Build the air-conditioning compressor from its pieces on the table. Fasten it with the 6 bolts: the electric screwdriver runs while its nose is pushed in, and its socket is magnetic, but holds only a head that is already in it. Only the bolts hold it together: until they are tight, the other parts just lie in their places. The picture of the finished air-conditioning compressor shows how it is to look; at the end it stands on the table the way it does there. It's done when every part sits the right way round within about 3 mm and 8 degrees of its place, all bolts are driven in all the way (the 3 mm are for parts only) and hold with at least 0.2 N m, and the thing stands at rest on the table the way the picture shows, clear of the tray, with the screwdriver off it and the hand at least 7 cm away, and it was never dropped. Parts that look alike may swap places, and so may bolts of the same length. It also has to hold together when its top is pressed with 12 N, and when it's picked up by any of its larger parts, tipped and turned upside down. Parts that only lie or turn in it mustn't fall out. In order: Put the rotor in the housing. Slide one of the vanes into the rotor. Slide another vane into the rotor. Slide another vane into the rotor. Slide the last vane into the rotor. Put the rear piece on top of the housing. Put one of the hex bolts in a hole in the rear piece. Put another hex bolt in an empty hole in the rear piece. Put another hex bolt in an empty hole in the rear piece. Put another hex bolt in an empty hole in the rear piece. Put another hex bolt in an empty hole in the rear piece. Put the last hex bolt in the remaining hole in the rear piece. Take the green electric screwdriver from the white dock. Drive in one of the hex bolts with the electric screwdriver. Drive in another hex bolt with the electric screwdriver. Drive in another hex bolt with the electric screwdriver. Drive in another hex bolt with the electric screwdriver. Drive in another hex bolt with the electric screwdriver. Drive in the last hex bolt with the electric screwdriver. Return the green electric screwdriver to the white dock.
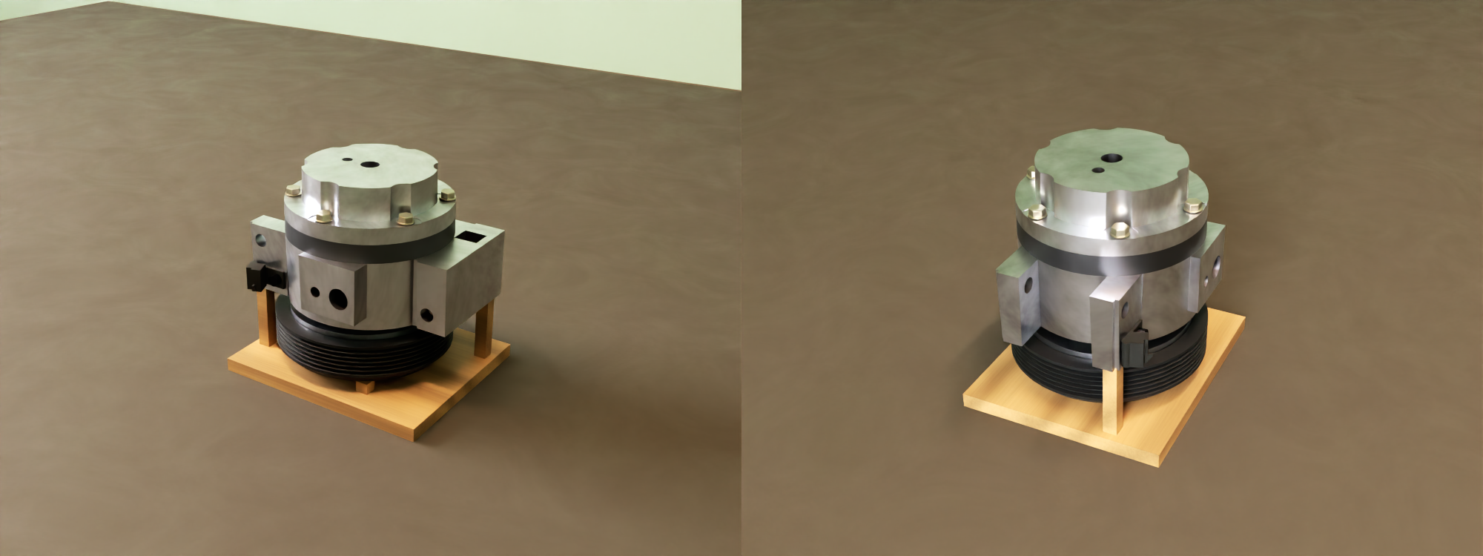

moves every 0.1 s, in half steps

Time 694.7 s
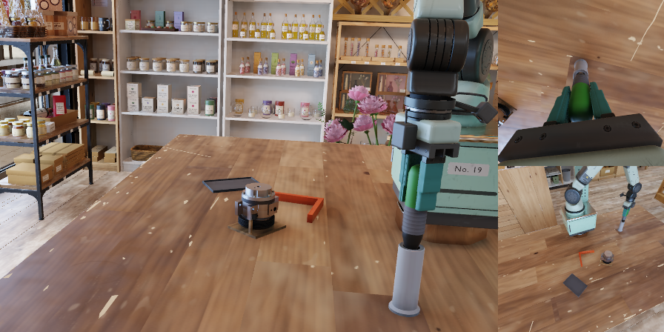C515 R562563444499600500529500404033e575440494

hold
R500500500
R500504500
R500508500
R498510501
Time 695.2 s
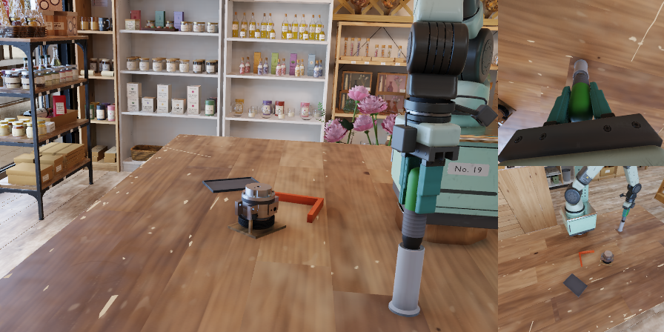C515 R562564444500600500529500404033e575441493

R498510501
R500496500
hold
hold
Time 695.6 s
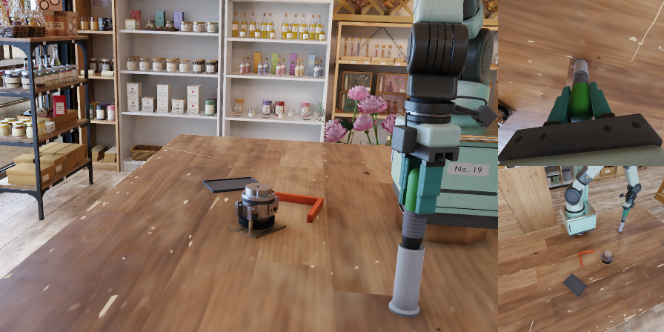C515 R562564444499600500529500404033e575441493

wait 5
R497500500500500500521
hold
hold
hold
